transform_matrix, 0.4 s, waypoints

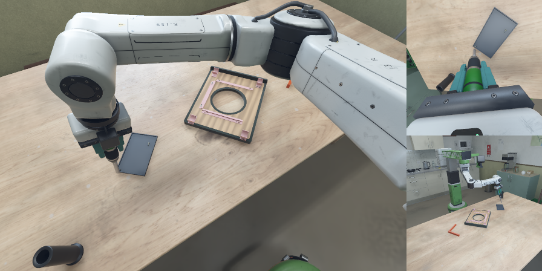R 780 247 177, 12 24 -96, 3 -97 -24, 31. Base. Head -31 59. Camera 500 160 558, 44 -27 -86, -52 -85 0
matrix: 0.993 0.029 0.116 0.780 -0.001 -0.970 0.245 0.247 0.119 -0.243 -0.963 0.177; gripper: 0.031
base: 0.000 0.000 0.000
head: -0.546 1.033

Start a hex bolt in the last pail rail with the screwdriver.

matrix: 0.796 0.573 0.197 0.771 0.445 -0.773 0.451 0.211 0.411 -0.271 -0.870 0.160; gripper: 0.000
